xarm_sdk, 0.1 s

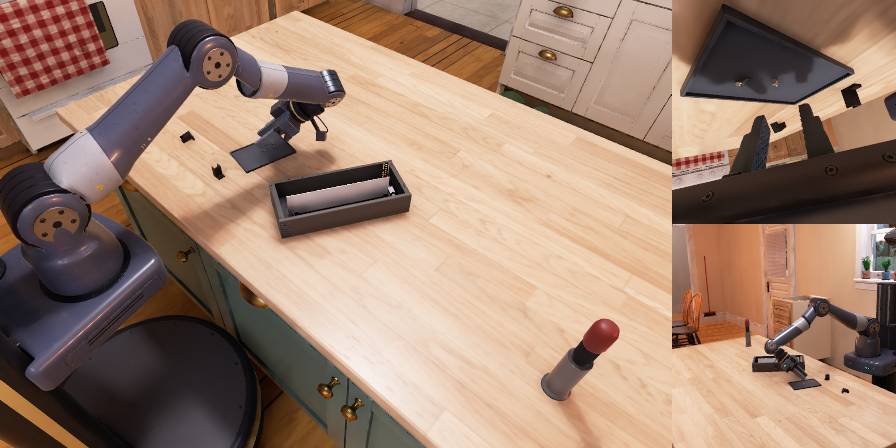R 571 -26 48, -38 66 -65, -87 -50 0, 33. Base. Camera -132 -682 748, 58 35 -74, 53 -85 0
arm.set_servo_cartesian([571.1, -26.3, 48.2, -179.8, 49.8, -59.8])
arm.set_gripper_position(252)
base.move(0.0, 0.0, 0.0)

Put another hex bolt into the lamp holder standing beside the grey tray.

arm.set_servo_cartesian([573.1, -27.8, 39.0, -180.0, 49.8, -59.6])
base.move(0.1, 0.1, 0.0)
